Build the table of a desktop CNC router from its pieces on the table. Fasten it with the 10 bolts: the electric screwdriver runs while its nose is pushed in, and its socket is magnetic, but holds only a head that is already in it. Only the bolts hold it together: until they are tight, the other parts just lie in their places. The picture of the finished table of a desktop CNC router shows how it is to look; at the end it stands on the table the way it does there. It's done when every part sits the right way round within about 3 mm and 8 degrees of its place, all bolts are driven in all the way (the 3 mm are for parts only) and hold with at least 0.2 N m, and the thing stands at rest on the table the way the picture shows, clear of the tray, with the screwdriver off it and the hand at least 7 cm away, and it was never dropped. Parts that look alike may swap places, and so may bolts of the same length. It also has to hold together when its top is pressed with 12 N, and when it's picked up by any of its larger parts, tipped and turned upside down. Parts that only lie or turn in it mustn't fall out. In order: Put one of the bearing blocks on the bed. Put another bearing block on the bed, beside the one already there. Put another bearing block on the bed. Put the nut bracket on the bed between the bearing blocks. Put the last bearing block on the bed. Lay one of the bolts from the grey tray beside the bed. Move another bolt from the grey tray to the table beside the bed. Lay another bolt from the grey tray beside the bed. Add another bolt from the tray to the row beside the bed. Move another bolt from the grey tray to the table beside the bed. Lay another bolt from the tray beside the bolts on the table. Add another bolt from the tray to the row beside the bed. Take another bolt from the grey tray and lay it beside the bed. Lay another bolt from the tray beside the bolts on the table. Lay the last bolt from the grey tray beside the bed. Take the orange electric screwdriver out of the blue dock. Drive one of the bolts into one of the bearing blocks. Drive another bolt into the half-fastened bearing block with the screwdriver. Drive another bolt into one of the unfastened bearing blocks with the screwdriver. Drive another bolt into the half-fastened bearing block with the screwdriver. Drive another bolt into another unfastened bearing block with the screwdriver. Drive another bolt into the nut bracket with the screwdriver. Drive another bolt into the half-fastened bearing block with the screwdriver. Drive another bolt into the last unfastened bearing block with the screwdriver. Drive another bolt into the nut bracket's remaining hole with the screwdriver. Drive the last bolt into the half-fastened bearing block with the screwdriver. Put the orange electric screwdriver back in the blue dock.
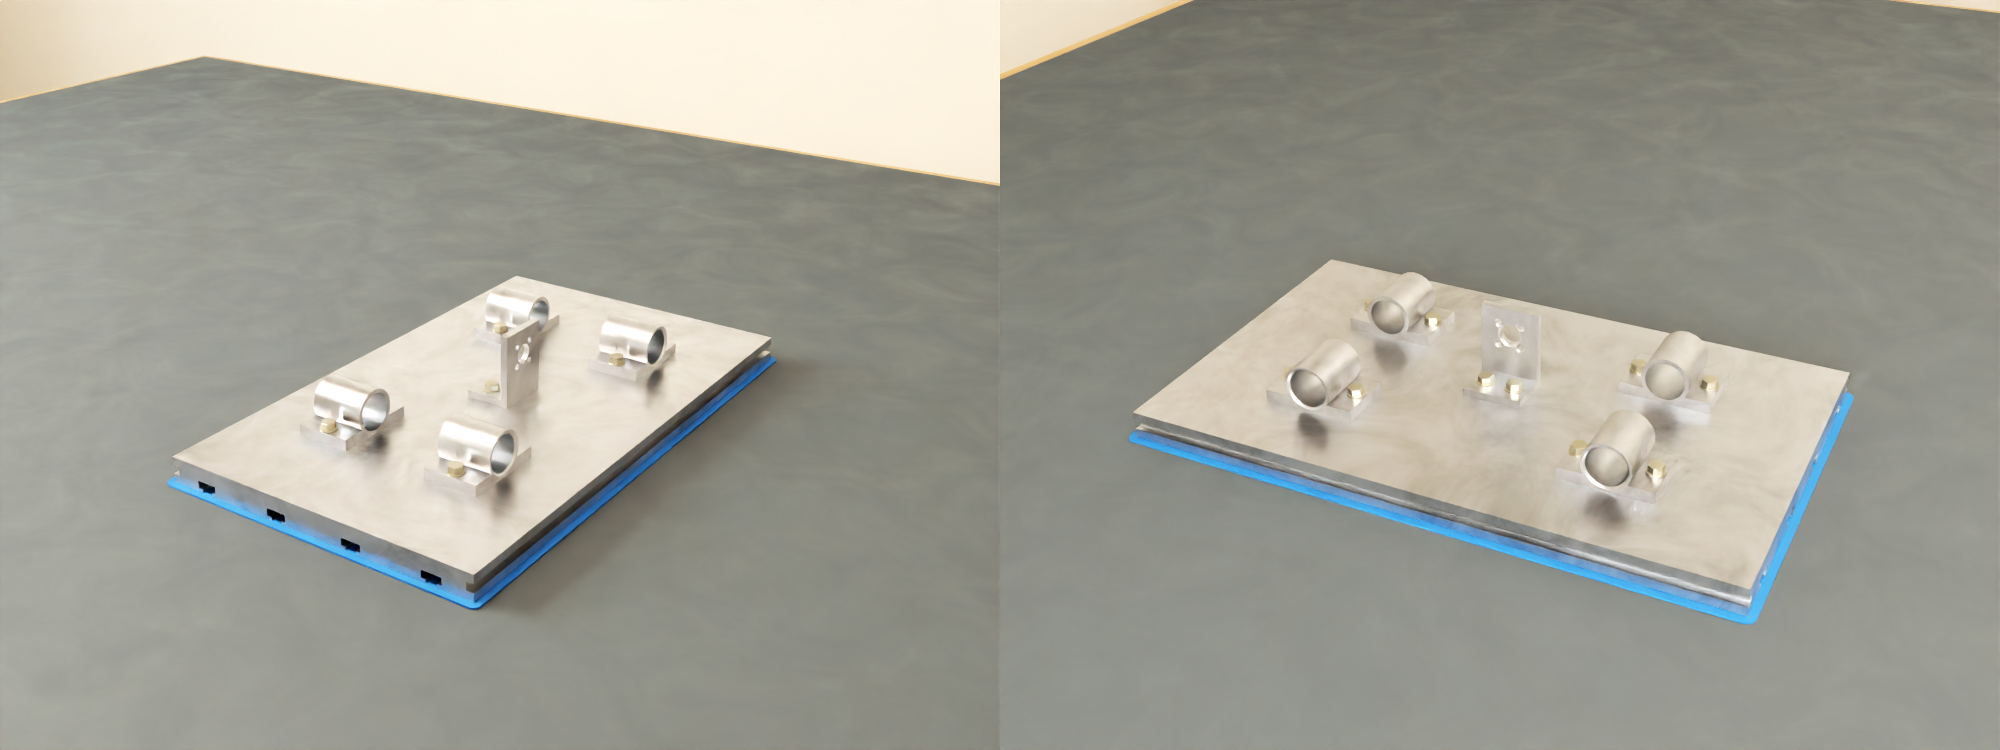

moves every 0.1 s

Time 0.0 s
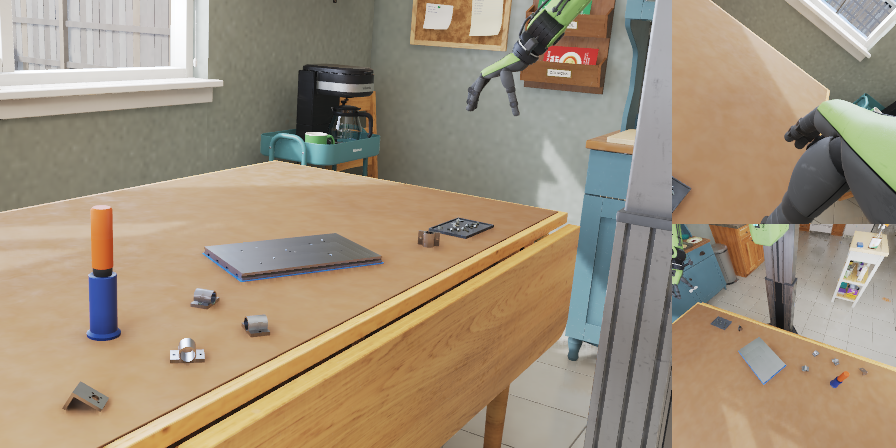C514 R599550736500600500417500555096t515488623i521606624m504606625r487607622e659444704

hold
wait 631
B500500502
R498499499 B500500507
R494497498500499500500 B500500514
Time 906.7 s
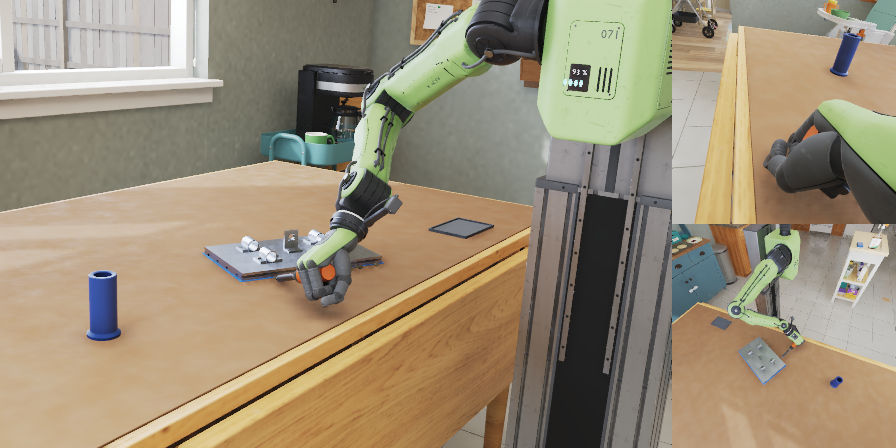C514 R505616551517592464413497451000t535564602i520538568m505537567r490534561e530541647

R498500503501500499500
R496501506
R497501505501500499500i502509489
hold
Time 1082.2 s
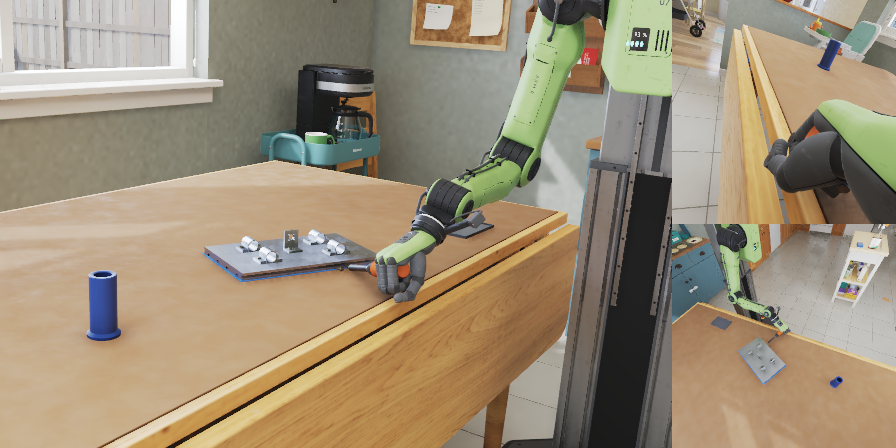C514 R535620572498595469413484454000t535565602i520539566m505538566r490535560e597569660

R502501501
hold
hold
R504500500499499501500
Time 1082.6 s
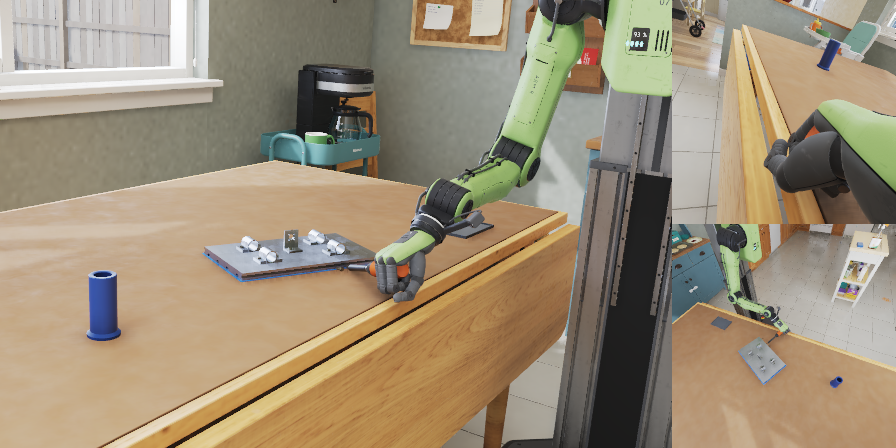C514 R534620572498595469412484454000t535565602i520539566m505538566r490535560e597568660

R505497501495498503500i501508492
R507493502491497505500
R507491503489497506500
R506491503490497505500
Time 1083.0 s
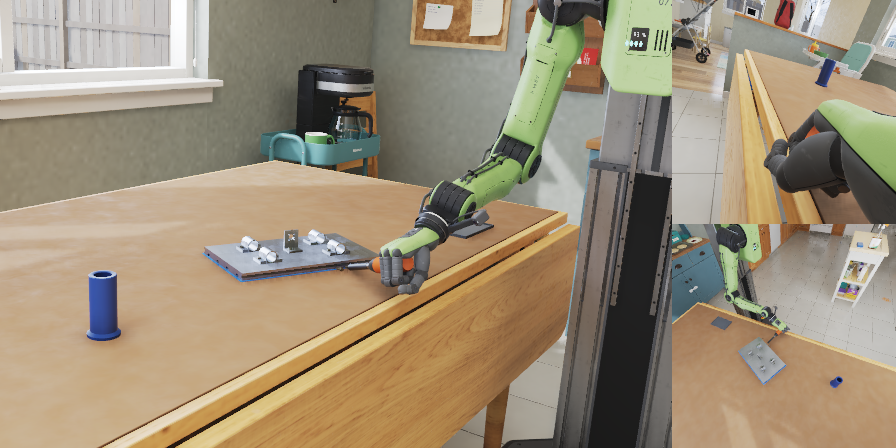C514 R536617573493590457416472454000t535565602i520539566m505538566r490535560e599568665

R504495501
R502500500499500500500i501508491
R500505498504502497500
R498508497508503495500
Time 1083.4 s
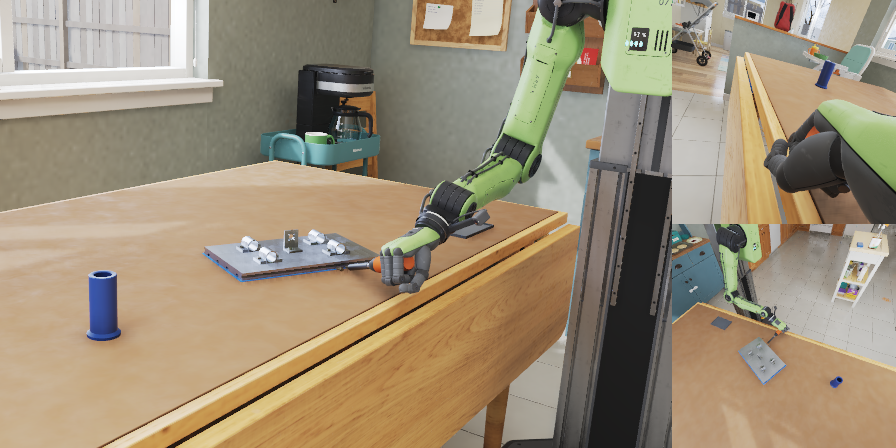C514 R536617573494591460415474454000t535565602i520539566m505538566r490535560e599567666

R497509497509503494500
R497508498508503495500
R499504498505502496500
R502500497
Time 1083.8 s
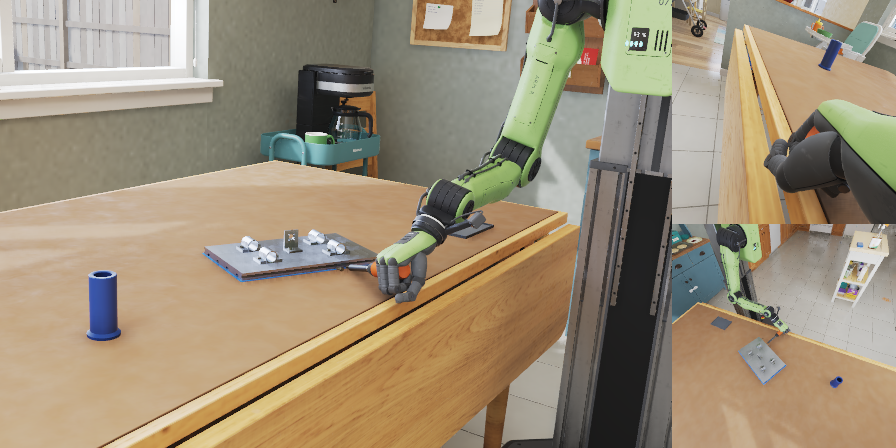C514 R535620572499595469413484454000t535565602i520539566m505538566r490535560e597569660

R503497495
R504495494499500500500
R505492494
R506490496500500500500m500509494
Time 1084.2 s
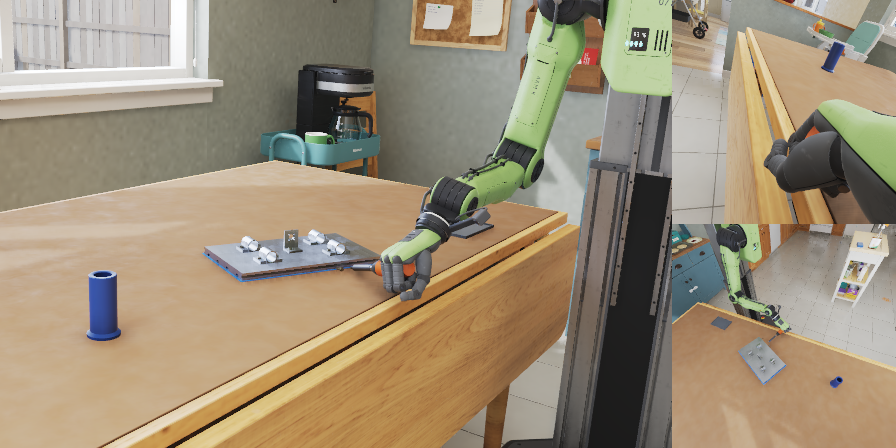C514 R537618570500595468413484454000t535565602i520539566m505538566r490535560e599569659

R507489497500500500500
R508490499
R507490501500500500500
R506492502
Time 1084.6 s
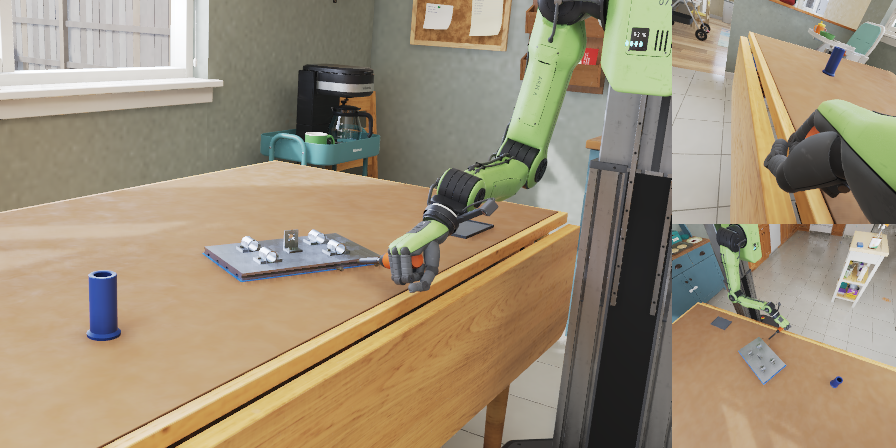C514 R540614569501595468413485454000t535565602i520539566m506538566r490535560e601569659

R503495502
R501497501
hold
hold
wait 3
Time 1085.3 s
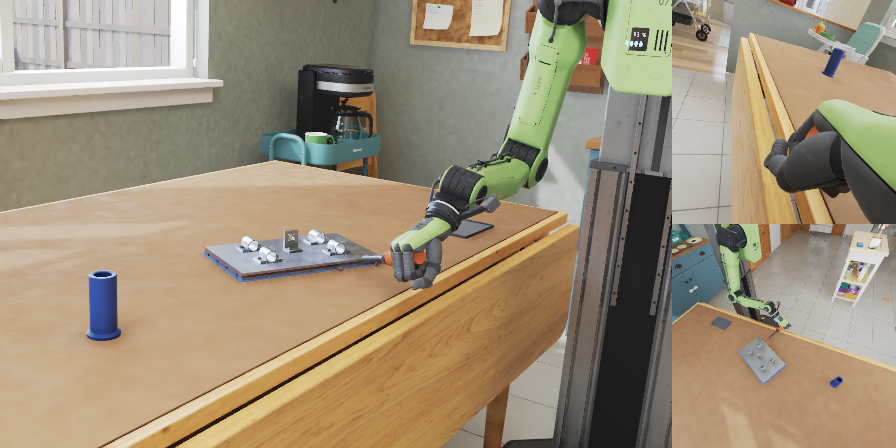C514 R541613570501595467413485453000t535565602i520539566m506538566r490535560e601569660

hold
hold
hold
Rm500509493
R499499500501500501500
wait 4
Ri501507491
hold
hold
R495497502501500501500
R488494504502500503500
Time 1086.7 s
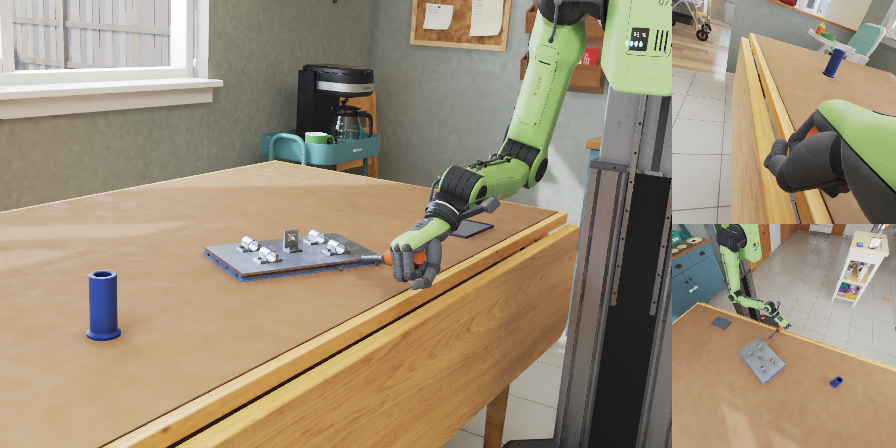C514 R540613570500595468413484453000t535565602i520539566m506538566r490535560e601569660

R481490505502500505500
R476488506502500506500
R472485508502500507500
R469482509502500508500i500508491
